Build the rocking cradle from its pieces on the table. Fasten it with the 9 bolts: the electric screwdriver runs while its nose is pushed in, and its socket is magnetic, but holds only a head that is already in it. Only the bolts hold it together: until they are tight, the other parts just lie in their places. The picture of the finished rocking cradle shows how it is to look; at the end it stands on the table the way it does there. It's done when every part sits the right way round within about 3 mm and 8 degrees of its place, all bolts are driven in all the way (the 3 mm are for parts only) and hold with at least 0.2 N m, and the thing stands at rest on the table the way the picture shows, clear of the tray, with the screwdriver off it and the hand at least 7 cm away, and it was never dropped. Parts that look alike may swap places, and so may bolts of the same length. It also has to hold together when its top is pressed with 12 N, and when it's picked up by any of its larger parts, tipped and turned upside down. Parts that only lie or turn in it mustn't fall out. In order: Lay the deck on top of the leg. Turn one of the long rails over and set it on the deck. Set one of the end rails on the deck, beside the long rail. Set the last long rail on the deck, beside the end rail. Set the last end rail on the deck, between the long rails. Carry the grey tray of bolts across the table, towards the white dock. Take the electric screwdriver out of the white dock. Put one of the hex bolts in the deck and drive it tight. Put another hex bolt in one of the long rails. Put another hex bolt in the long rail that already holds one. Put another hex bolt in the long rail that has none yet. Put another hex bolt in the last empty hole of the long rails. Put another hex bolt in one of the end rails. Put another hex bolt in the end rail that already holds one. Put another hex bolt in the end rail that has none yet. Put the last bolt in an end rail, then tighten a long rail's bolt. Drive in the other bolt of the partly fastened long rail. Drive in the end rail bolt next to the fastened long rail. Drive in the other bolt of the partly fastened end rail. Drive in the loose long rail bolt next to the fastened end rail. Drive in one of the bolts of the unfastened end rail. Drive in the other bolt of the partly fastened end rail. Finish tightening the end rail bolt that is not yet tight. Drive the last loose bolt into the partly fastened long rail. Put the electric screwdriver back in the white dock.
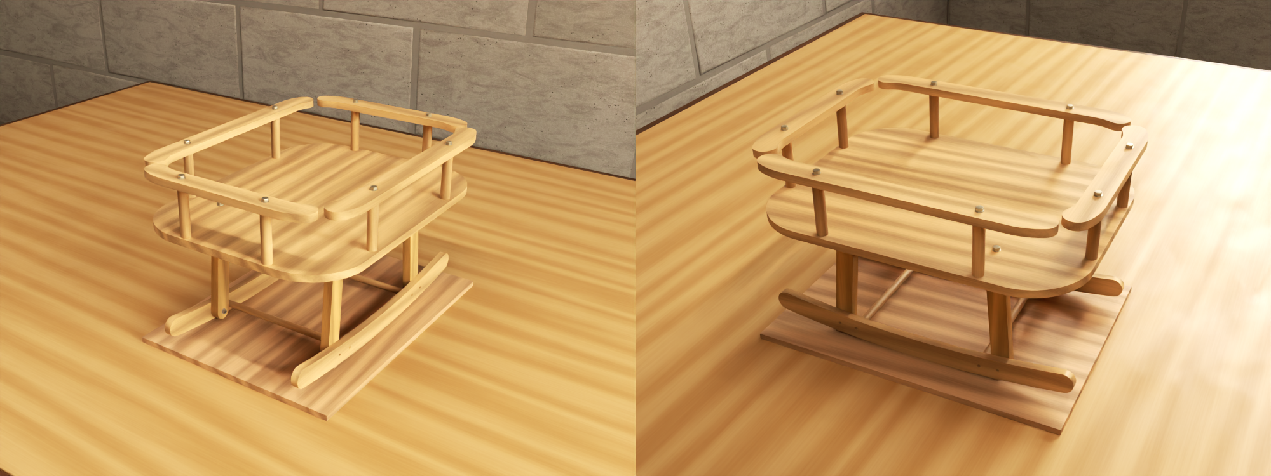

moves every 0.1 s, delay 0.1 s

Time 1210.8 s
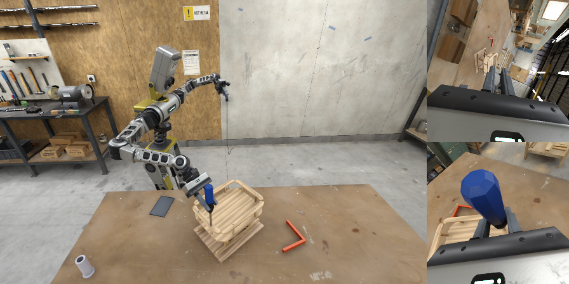C531 R497656389557560444430500429032e396614436 L523614603537542417517409462013e448614690

R500502501500494500500
R500493501500494500500
R500479500
R501466500500499500500
R500464501
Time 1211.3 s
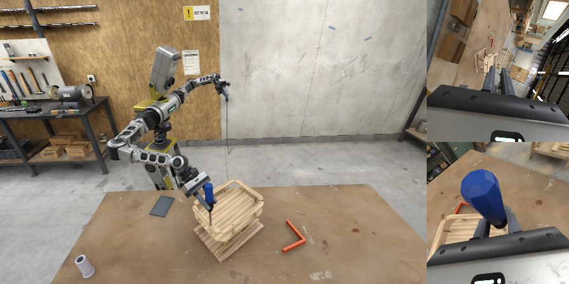C531 R497653389560560448435500424032e395614437 L523614603537542417517409461013e448614690

R498473503
R495487506500501499500
R488498512500502499500
R481502521500502500500
R477504526500503500500
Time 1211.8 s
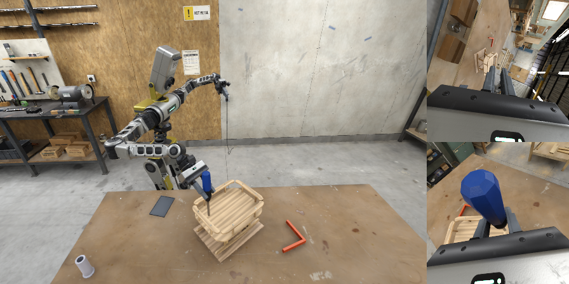C531 R495642392560561447434500425032e392614437 L523614603537542417517409461013e448614690

R476506528500503500500
R478509525500503500500e480514504
R483511518
R490511510500501500500
R496509504
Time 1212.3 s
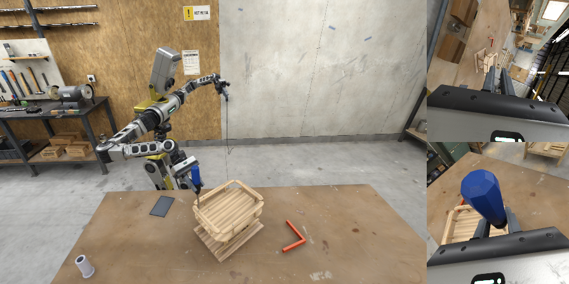C531 R483646405557560444430500428032e380621439 L523614603537542417517409462013e449616690

R498506501
R499502501
hold
hold
hold
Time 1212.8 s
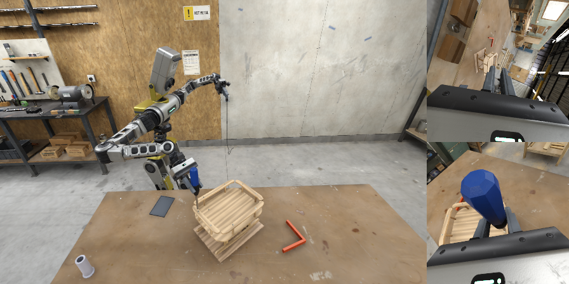C531 R482649406557561444430500429032e379621439 L523614603537542417517409461013e449616690

R500499500
hold
hold
hold
hold
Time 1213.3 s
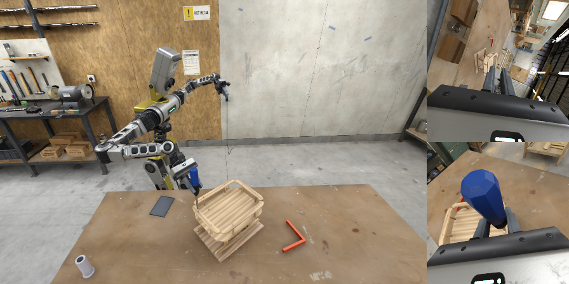C531 R482649406557561444430500429032e379621439 L523614603537542417517409461013e449616690

hold
hold
hold
hold
hold
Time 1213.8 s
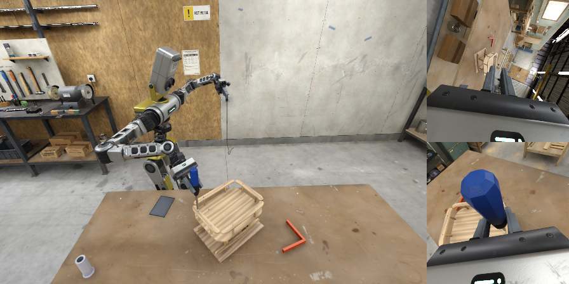C531 R482649406557561444430500429032e379621439 L523614603537542417517409461013e449616690

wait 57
R500500501
R500502502
R501504502
R501505501
R499505501
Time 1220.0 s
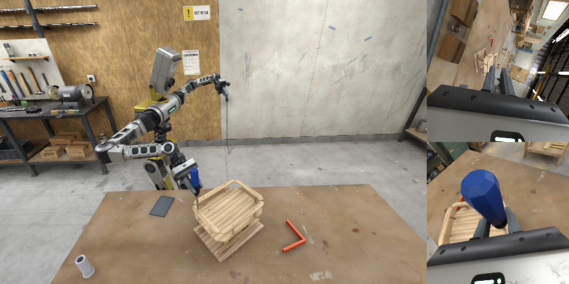C531 R483651406557560444430500429032e379621439 L523614603537542417517409461013e449616690

R498504502
R499503502
R500502501
R500500500
hold
